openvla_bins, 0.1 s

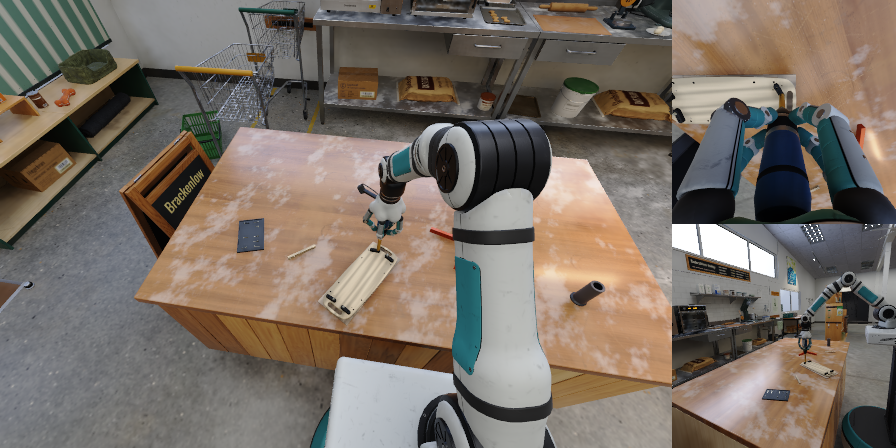R 152 14 945, 1 60 80, 100 5 -5, 28, tips 0 -26 145, 22 -7 146, 12 15 146, -11 16 145, -23 -7 145. Base. Camera 900, 0 -62 -78

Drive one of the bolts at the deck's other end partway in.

128 127 127 128 128 128 21 128 128 128 128 128 128 128 128 128 128 128 128 128 128 128 128 128 128
